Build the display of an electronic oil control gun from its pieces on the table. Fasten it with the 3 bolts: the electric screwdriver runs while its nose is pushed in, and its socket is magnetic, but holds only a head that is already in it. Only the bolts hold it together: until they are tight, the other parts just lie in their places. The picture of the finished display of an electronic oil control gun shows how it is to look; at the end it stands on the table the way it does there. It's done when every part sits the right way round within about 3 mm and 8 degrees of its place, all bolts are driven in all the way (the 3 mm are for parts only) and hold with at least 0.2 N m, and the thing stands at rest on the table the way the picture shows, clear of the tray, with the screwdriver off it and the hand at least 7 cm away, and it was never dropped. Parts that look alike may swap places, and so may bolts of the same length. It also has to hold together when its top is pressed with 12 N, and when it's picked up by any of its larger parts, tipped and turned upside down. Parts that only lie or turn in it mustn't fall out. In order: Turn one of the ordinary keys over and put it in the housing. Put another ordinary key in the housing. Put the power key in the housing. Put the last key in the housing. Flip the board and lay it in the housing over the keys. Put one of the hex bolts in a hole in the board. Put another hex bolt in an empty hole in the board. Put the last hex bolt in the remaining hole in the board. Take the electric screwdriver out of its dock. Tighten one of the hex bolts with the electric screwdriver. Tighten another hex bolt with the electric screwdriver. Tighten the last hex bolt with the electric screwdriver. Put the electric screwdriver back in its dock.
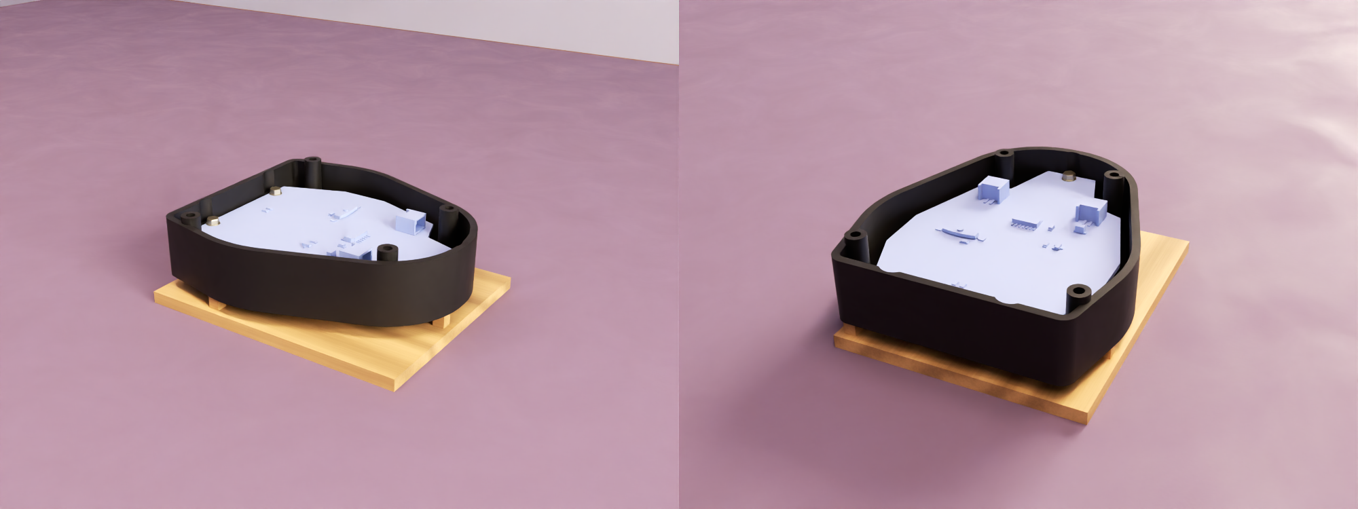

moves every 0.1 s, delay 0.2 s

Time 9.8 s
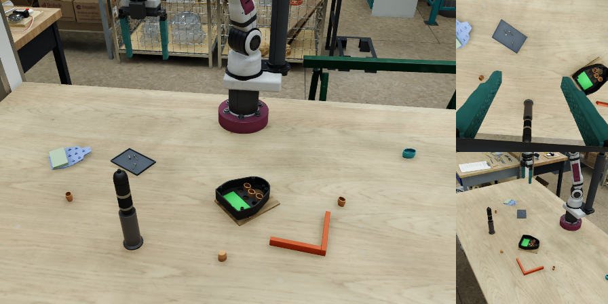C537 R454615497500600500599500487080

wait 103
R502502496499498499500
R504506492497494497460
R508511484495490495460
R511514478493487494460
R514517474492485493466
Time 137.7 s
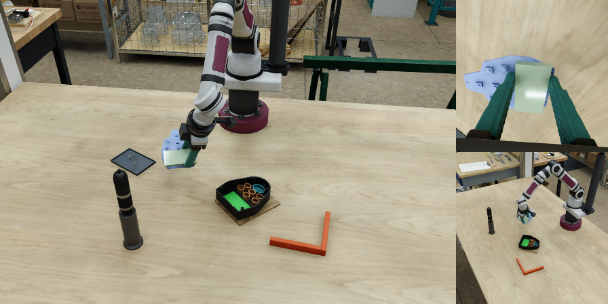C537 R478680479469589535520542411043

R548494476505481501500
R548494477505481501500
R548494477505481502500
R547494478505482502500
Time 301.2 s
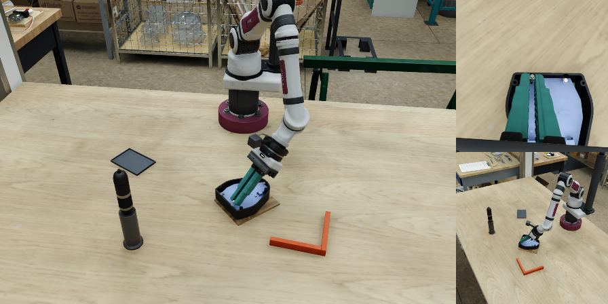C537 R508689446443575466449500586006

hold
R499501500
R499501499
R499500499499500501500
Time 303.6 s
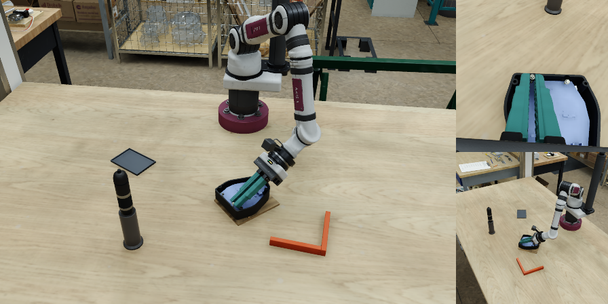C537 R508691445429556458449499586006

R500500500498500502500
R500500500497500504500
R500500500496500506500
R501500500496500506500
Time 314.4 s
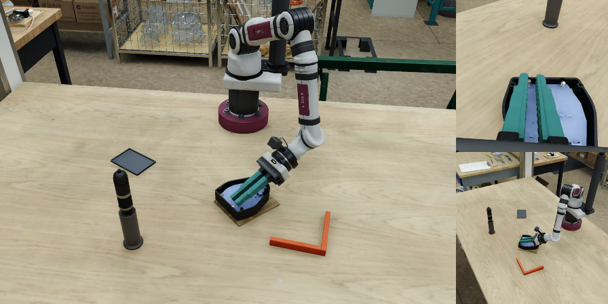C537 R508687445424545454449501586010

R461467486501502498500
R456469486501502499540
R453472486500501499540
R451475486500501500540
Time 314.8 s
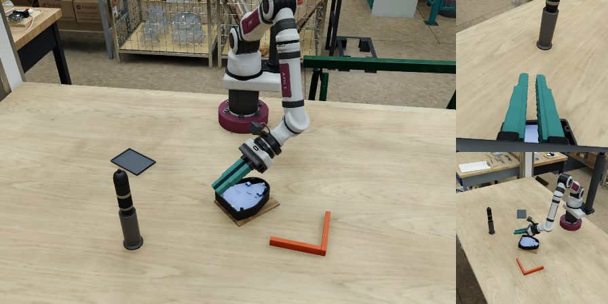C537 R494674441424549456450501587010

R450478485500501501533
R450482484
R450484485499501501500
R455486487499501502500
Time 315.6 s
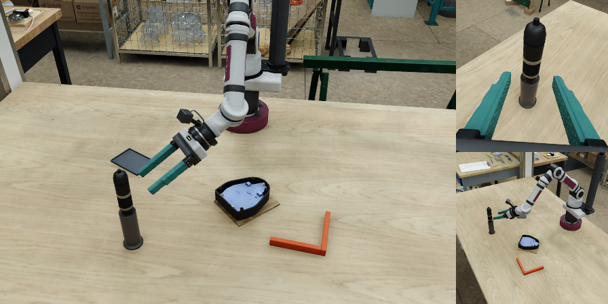C537 R457659429423548458453500588055

R500500499500500501500
hold
hold
hold
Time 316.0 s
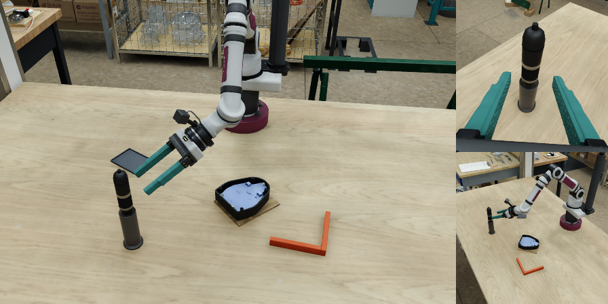C537 R456659429423548458453500588055

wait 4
R499500500
R496501498
R491503495
R485505491
R480506489
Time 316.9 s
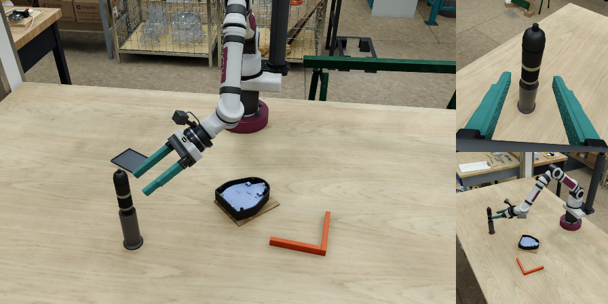C537 R455659428422547458453500588055

R479505488
R481503490
R486501492
R492500495
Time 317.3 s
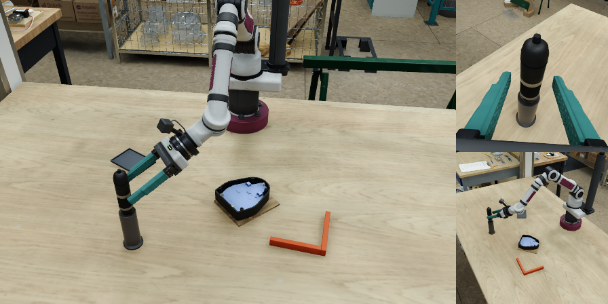C537 R447661423422548459453500588055

R497500498
hold
hold
R500499500500500500460
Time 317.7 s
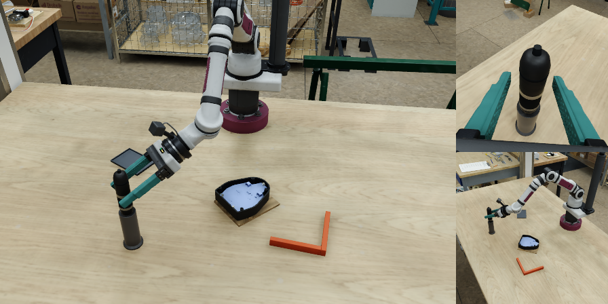C537 R444662422422547458453500588055

R500500500500500500460
R500500500500500500460
R500500500500500500460
R500500500500500500464
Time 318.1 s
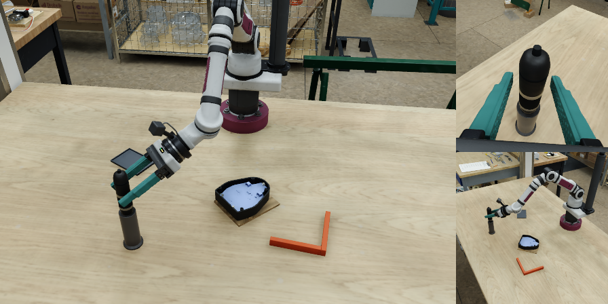C537 R444662422422547458453500588043

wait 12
R500499500
R500494500
R500486500
R499474500
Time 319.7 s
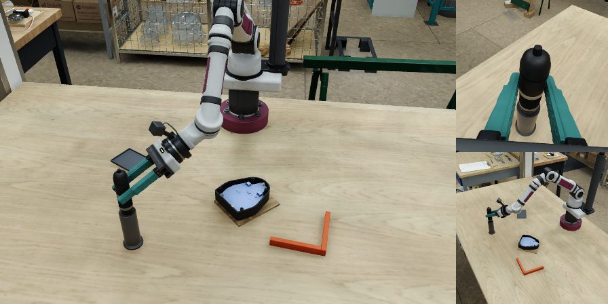C537 R444661422422547458453500588031

R499465500
R500458500
R501456500
R502458500
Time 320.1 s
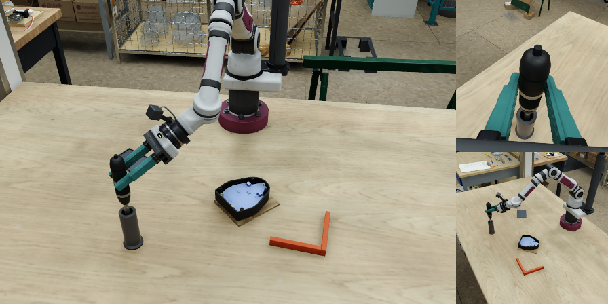C537 R443650422423548458452500588031

R505463503
R517474510499499501500
R529485517
R539496522500499500500
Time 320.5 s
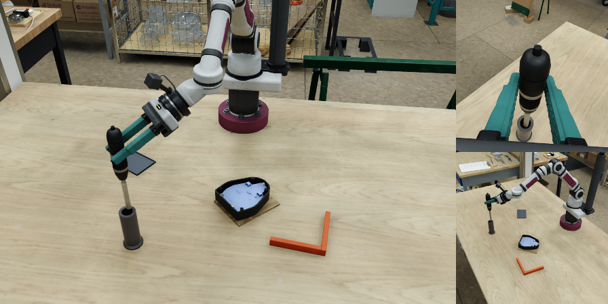C537 R445633423423548458452500588031

R544503525501499499500
R546507526501498499500
R546509526
R546511525501499500500
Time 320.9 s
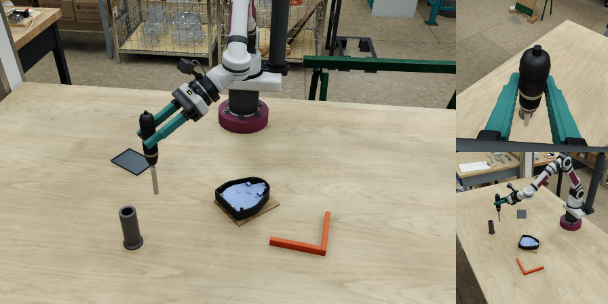C537 R462632433424547456450500586031

R546513523501498500500
R546515523
R544516523500499499500
R537518520500499499500
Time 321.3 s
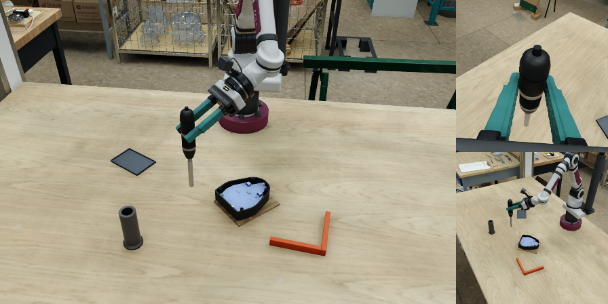C537 R481636443425547454447500585031

R527519516
R514518509501499500500
R504514503
R500508501
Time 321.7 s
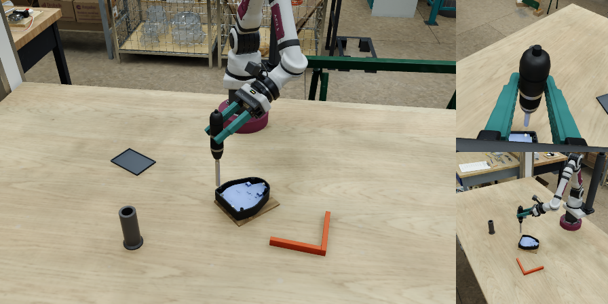C537 R495644451426548453446500584031

hold
hold
hold
hold
R500500500
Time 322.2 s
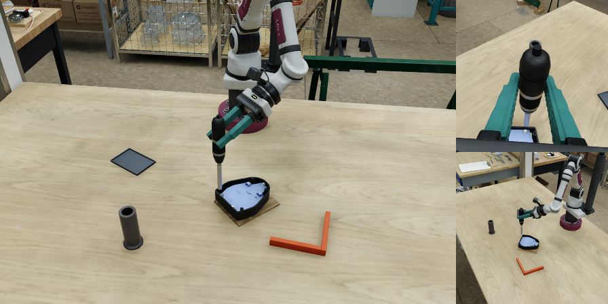C537 R495647451426548453446499584031

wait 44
R501501500
R503505501
R504510502
R504512503
R503511503
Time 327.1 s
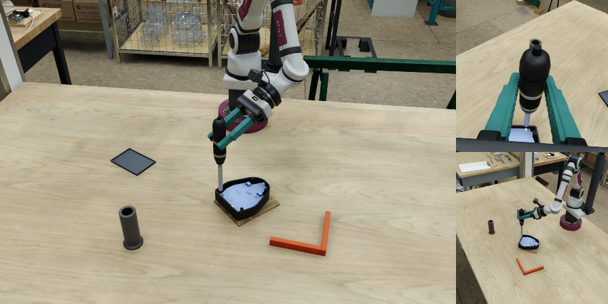C537 R496648452426548453446499584031

R501508502
R500505501
R500503500
hold
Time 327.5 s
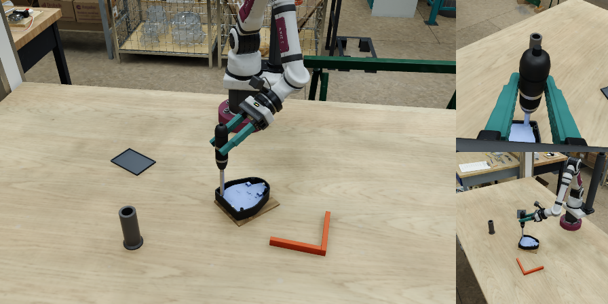C537 R497653453426548453446499584031

R500501500
hold
hold
hold
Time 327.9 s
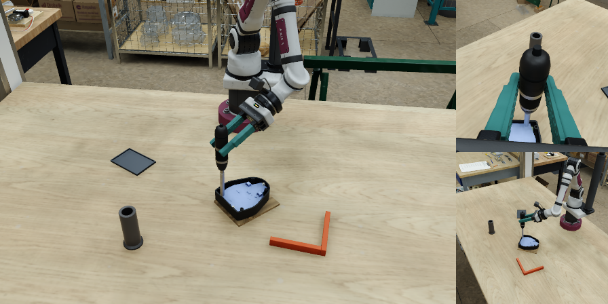C537 R497653453426548452446500584031

hold
hold
hold
hold
hold
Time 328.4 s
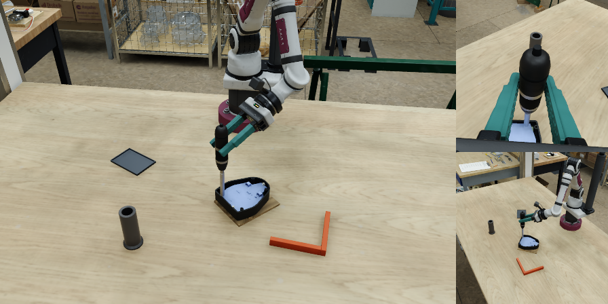C537 R497653453426548452446500584031

hold
hold
R500499501
hold
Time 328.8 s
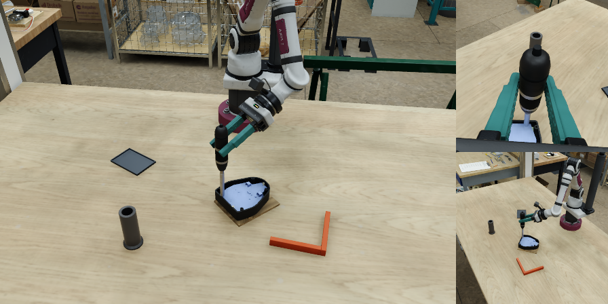C537 R497653453426548452446500584031

R500500500
R500501499
hold
R500500499
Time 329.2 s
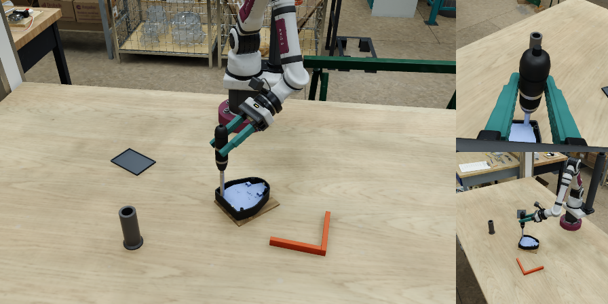C537 R497653453426548452446500584031

R500500499
hold
hold
hold
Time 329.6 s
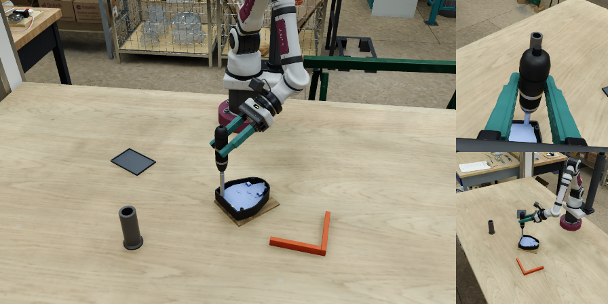C537 R497653452426548453446500584031

hold
hold
hold
hold
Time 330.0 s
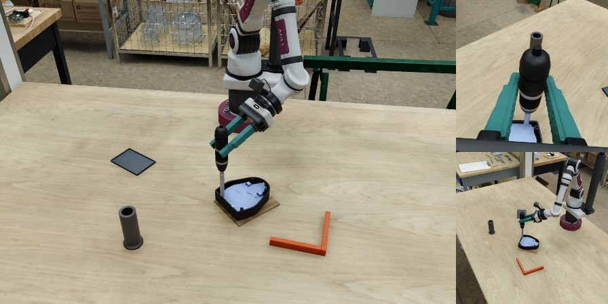C537 R497653452426548452446500584031

hold
hold
hold
hold
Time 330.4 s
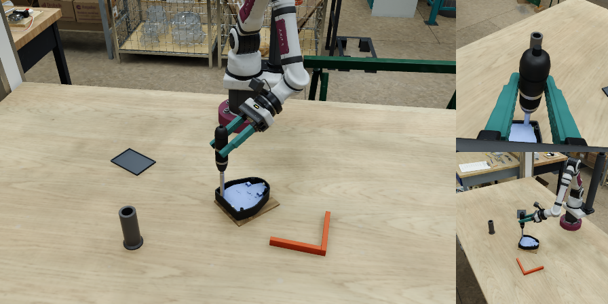C537 R497653452426548452446499584031

hold
hold
R500501500
R500502500
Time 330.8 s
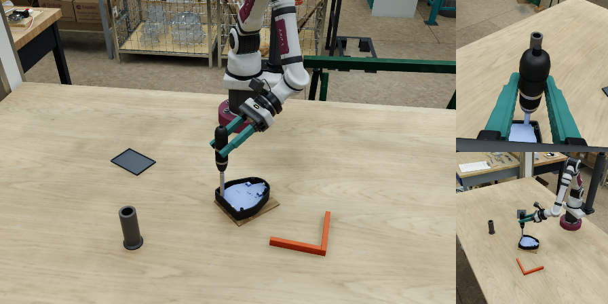C537 R497653452426548452446499584031

R500503500
hold
R500502500
R500503500
hold
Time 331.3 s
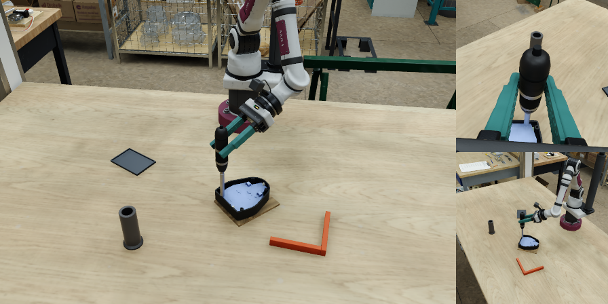C537 R497654452426548453446499584031

hold
R499502500
R499503500
hold
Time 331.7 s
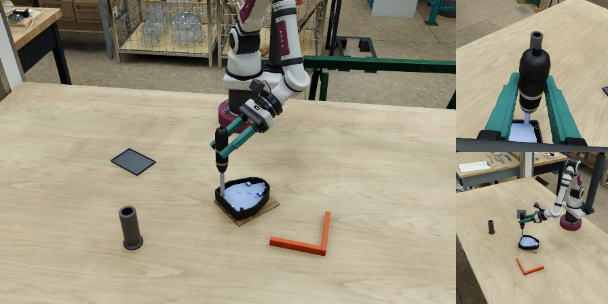C537 R497654452426548453446499584031

hold
hold
R500503500
hold
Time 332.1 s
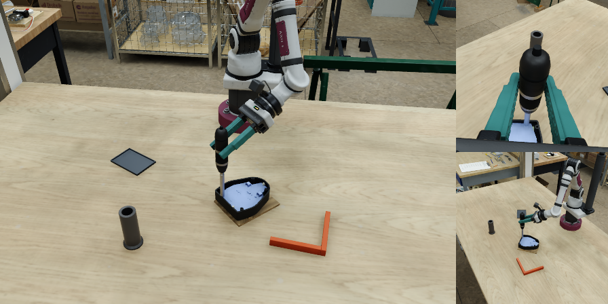C537 R497654452426548452446499584031

hold
hold
R499503500
hold
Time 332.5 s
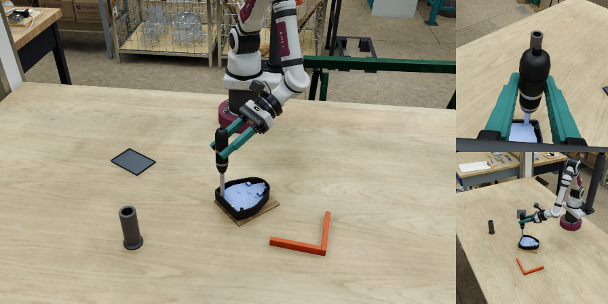C537 R497655452426548452446499584031

hold
R500503500
hold
hold
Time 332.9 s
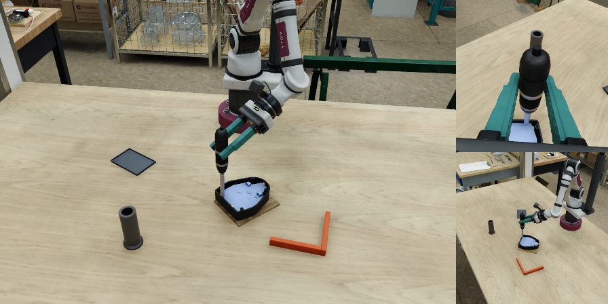C537 R497655452426548452446499584031

hold
R499503500
hold
hold
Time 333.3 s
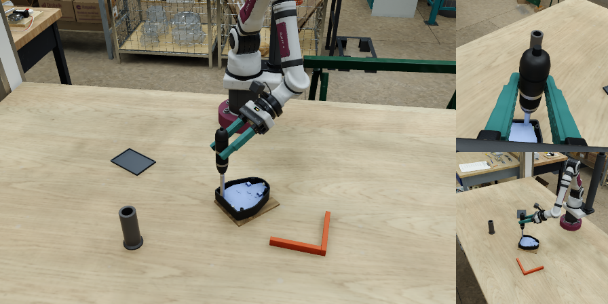C537 R497655452426548452446499584031

R500503500
hold
hold
R499503500
